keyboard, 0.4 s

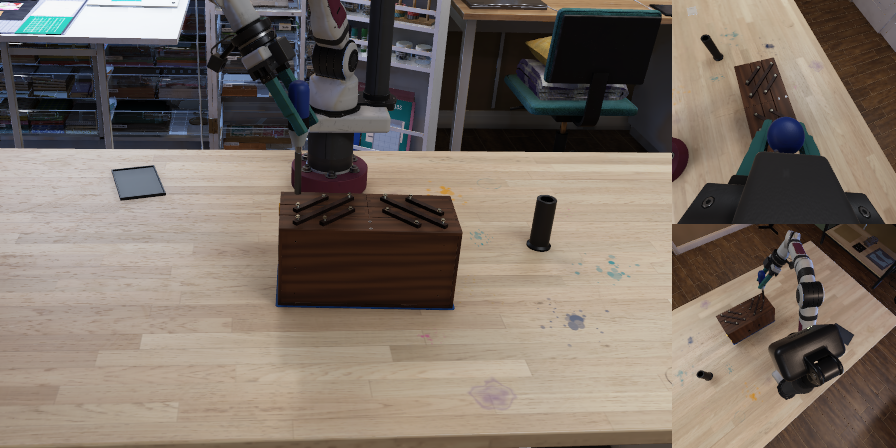R -28 492 1243, 54 82 -20, -35 0 -94, 35. Camera 808, 2 48 88, 100 -4 0

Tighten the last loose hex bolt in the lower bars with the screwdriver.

> f3 x10
